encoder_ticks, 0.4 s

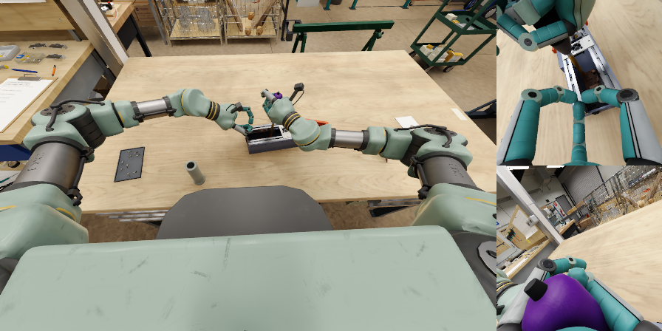R joints 62 44 -92 113 -24 -50 -88, 611 -82 183, 87 50 -2, 21 -40 -89, 12, tips 0 3 136, -13 -8 57, 20 -13 86. L joints 75 30 -95 90 -77 36 -139, 541 -37 93, 10 -80 -59, -98 -18 7, 8, tips 0 12 133, 10 -6 132, -10 -6 132. Torso joints 324. Base. Camera 92 -4 581, 49 -2 -87, -5 -100 0
2759,2544,1004,3328,1770,1478,1045,12,0,3,136,-13,-8,57,20,-13,86,2899,2395,972,3070,1174,2453,469,8,0,12,133,10,-6,132,-10,-6,132,324,0,0,2048

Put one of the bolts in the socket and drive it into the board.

2751,2546,1009,3328,1753,1478,1054,0,0,6,134,15,12,20,-21,0,22,2899,2395,972,3070,1174,2453,469,8,0,11,132,10,-6,132,-10,-6,132,324,0,0,2048
